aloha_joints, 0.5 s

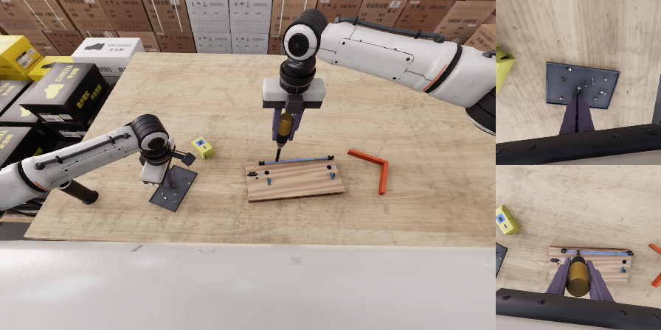R joints 83 24 -87 86 83 -90 62, 498 -93 167, 0 0 -100, 0 -100 0, 34. L joints 47 45 -70 102 51 -94 140, 418 270 17, 1 21 -98, -100 6 0, 2. Torso joints 400. Base. Camera 138 1 594, 52 1 -86, 1 -100 0
[0.812, 0.782, -1.218, 1.786, 0.887, -1.634, 2.443, 0.01, 1.445, 0.413, -1.517, 1.499, 1.453, -1.568, 1.081, 0.27, 0.400, 0.000, 0.000, 0.000]

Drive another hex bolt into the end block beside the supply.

[0.810, 0.782, -1.219, 1.784, 0.887, -1.631, 2.442, 0.02, 1.443, 0.416, -1.514, 1.490, 1.456, -1.568, 1.068, 0.19, 0.400, 0.000, 0.000, 0.000]
